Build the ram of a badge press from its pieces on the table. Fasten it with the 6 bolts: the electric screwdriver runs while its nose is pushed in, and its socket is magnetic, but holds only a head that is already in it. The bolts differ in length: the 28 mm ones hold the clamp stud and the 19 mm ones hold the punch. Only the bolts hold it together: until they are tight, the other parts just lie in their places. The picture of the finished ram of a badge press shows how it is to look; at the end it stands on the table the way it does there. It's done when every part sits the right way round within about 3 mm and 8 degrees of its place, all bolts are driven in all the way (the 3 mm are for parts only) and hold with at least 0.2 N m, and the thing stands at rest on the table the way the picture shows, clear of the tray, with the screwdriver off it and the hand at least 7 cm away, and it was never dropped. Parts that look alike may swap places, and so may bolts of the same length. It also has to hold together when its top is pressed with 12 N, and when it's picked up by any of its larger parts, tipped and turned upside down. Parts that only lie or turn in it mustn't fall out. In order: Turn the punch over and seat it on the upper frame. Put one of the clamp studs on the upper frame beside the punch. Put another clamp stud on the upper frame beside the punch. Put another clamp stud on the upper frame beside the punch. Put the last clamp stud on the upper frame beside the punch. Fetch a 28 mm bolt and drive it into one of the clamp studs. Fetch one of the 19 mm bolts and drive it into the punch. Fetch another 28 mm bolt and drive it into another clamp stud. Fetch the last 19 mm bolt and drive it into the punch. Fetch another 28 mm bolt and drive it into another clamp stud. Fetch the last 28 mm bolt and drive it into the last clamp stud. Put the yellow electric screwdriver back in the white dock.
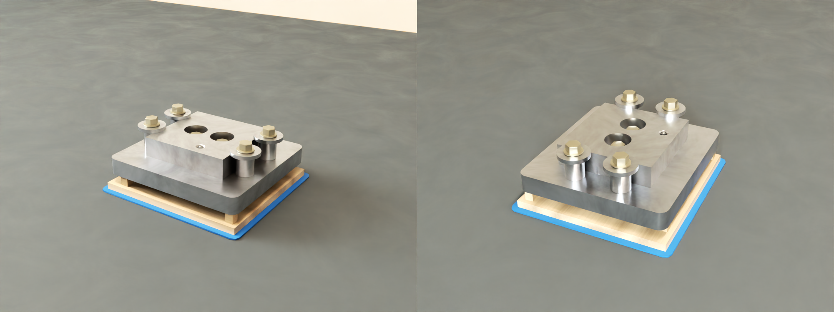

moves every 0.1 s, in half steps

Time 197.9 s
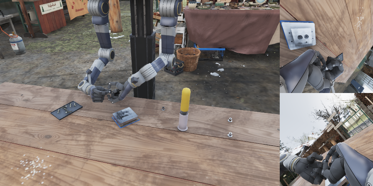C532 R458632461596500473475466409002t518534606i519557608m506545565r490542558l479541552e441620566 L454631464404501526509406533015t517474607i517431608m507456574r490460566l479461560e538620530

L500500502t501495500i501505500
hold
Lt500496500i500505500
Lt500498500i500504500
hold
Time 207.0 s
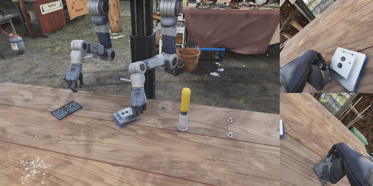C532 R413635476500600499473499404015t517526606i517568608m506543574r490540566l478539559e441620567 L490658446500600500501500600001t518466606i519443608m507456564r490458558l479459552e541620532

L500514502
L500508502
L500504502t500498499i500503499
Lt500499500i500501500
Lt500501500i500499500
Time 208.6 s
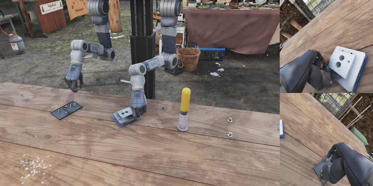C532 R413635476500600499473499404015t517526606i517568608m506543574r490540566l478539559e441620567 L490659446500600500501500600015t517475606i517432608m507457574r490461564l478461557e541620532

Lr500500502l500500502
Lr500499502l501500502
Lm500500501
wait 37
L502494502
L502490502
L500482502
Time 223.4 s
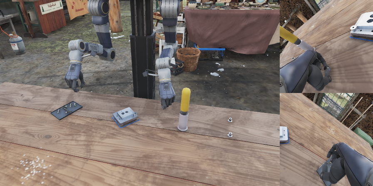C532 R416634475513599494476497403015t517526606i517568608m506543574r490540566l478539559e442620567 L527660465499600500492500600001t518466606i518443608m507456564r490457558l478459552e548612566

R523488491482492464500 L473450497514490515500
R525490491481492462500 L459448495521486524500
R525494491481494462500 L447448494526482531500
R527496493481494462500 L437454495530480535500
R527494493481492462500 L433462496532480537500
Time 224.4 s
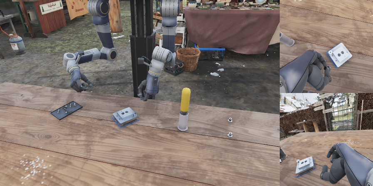C532 R431630469573563472481480404015t517526606i517568608m506543574r490540566l478539559e445620568 L496639463442574534478445581001t518466606i518443608m507456564r490457558l478459552e541620534

R531504488481492462500 L429484496533478538500
R531506488481492462500 L431486496533478538500
R529508491481494462500 L431486496531478539500
R531508490481492462500 L429488498531478539500
R533508490481492462500 L430492500531480539500
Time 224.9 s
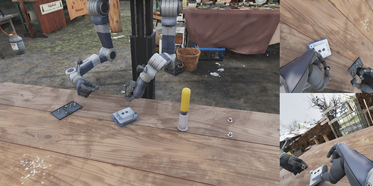C532 R441631466593524471479470407015t517526606i517568608m506543574r490540566l478539559e443620566 L473633462412532536491416553001t518466606i518444608m507456564r490457558l478459552e540620528

R535508490484494466500 L432498502528480535500
R539508491487496473500 L436502503526482531500
R535504492492498483500 L446502506519486524500
R531502492497498490500 L459502507512490515500
R524500495 L475502507505496507500
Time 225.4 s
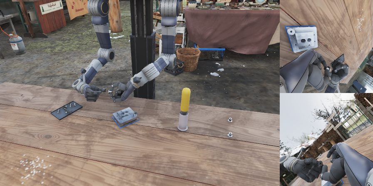C532 R449631463596501473475466409015t517526606i517568608m506543574r490540566l478539559e441620564 L457631462404503527507406535001t518466606i518444608m507456564r490457558l478459552e539620529

R516500498 L486502504
R508500501
hold
hold
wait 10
Li501504497
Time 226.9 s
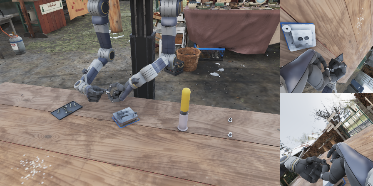C532 R452632462596500473475466409015t517526606i517568608m506543574r490540566l478539559e441620565 L454632462404501526509406534001t518466606i519444608m507456564r490457558l478459552e539620529

Lt500497499
hold
Li501504498
hold
hold
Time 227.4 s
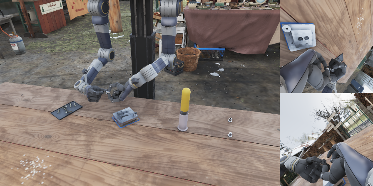C532 R452632462596500473475466409015t517526606i517568608m506543574r490540566l478539559e441620565 L454632462404501526509406534001t518466606i519443607m507456564r490457558l478459552e539620529

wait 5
R502498502
R506498499
R510498499
R516500498
R522500495
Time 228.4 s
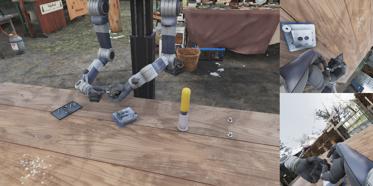C532 R454632462596500473475466409015t517526606i517568608m506543574r490540566l478539559e441620565 L454632462404501526509406534001t518466606i519443607m507456564r490457558l478459552e539620529

R524500495
R521500493
R518498496
R512498499
R506498501
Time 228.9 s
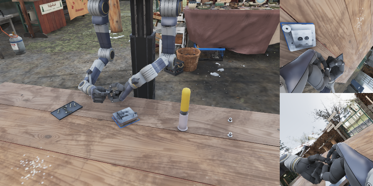C532 R459632460596500473475466409015t517526606i517568608m506543574r490540566l478539559e441620566 L454632462404501526509406534001t518466606i519443607m507456564r490457558l478459552e539620529

Rm500500501
Rt501503500i501496500
Rt501505500i501495500
Ri501495500
Rt500503500i500497500
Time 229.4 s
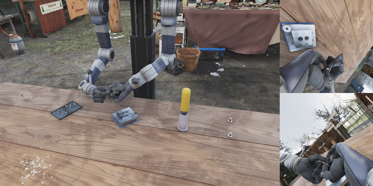C532 R459632460596500473475466409010t518529606i518564608m506543574r490540566l478539559e441620566 L454632462404501526509406534001t518466606i519444607m507456564r490457558l478459552e539620529

Ri500498500
Rt500501500
Rt500499499i500497499m500500499
Rt500502498i500496498m500500497r500500497l500500498
Rt500501499i500496499l501500497
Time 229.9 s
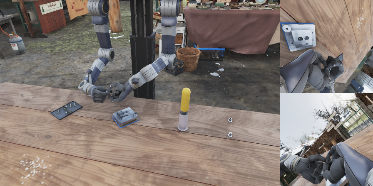C532 R459632460596500473475466409004t518532605i518559607m506543572r490540564l478539558e441620566 L454632462404501526509406534001t518466606i519443607m507456564r490457558l478459552e539620529

Rt500502499i500496499m500500497r500500497
Rt500502500m500500497r500500497l501501498
Ri500497499m500500497r500500497l500500498
Rt500502500i500497499m500500497r500500497l500500498
Rt501503499i501496499m500500497r500501497l500500498
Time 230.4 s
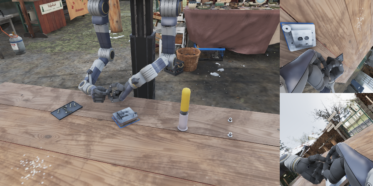C532 R459632460596500473475466409002t517534606i519557607m507543567r490540560l479540554e441620566 L454632463404501526509406534001t517466606i519443607m507456564r490457558l478459552e539620529

Rl500501498
Rt500503499m500501498
Rr499501499l500501499
Rm500501499
Rr499501499
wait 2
Lt501496498
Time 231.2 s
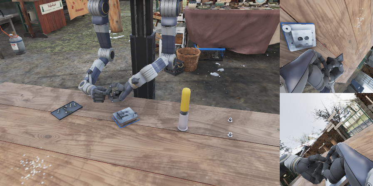C532 R459632460596500473475466409002t518534606i519557607m507545565r490542557l478541552e441620566 L454632462404501526509406534001t517466606i519443607m507456564r490457558l478459552e539620529

hold
hold
hold
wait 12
Rt501502499 Lt501498499i500502499
Lt500499500i500501500
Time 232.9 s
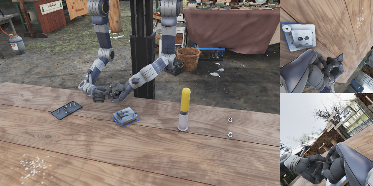C532 R459632460596500473475466409002t518534606i519557607m507545565r490542557l478541552e441620566 L454632462404501526509406534001t518466606i519443607m507456564r490457558l478459552e539620529

Lt500501500i500499500
Lt500503500i500498500
Lt500503500i500498500
Li500498500
L502500502t499505500i499493500m500500502r500501502l500501501
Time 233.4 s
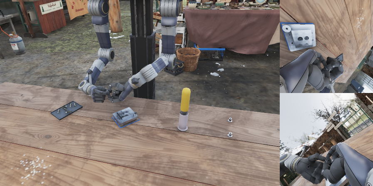C532 R459632460596500473475466409002t518534606i519557607m507545565r490542557l478541552e441620566 L454632462404501526509406534006t518469606i519441608m507456564r490457558l478459552e539620529

L506500501t500504500i499493500m500501505r500502503l500500503
R498498502 L516500498i499494500m500501507r500501503l500502505
R496498502 L530500495t500502500i499496500m499500506l500501503
R493500505 L544498495m499500504r500500502
R491500505501500506500 L558496497500500496500m500500503r500500502l500500502
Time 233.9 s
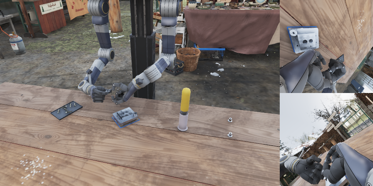C532 R458632461596500473475466409002t518534606i519557607m507545565r490542557l478541552e441620566 L460632461404501526509406533014t517474606i517432608m506456572r490459561l478460557e540620530

R490500503503500512500 L571496502497500490500m500500502
R494500501504500520500 L580496513494502483500r500500502
R498502498507500527500 L587494522492502479500r500500502l501500501
R502502496508500531500 L594494527489502477500r500500502
R505502493508500531500 L600496527491504475500r500500502
